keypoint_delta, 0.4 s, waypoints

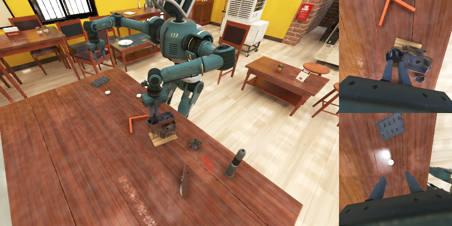R -496 488 1057, 0 100 0, 64 0 76, 52. L -78 551 562, -9 100 -5, 88 10 46, 16. Base. Camera 766, 0 70 72, 100 -1 0

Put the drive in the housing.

R500500500 L504501502485498493514501508
